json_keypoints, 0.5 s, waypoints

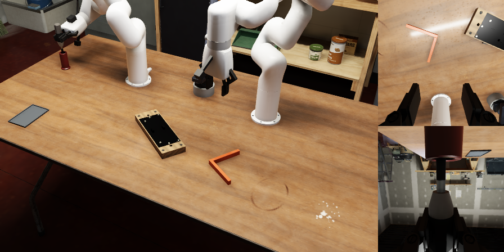R 119 -740 169, 97 -8 -21, 8 100 0, 30. L 399 250 309, 0 0 -100, -23 -97 0, 60. Camera 1548 773 1049, -71 -39 -58, -48 88 0
{"right": {"points": [1.7, -731.3, 194.3, 116.7, -765.1, 168.8, 120.6, -715.6, 168.9]}, "left": {"points": [399.2, 249.5, 429.4, 389.8, 210.8, 309.3, 408.1, 288.8, 309.5]}}

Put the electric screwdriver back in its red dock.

{"right": {"points": [1.4, -727.9, 154.0, 117.5, -747.3, 128.6, 119.1, -727.4, 128.7]}, "left": {"points": [399.2, 249.5, 429.5, 389.7, 210.9, 309.4, 408.1, 288.9, 309.6]}}
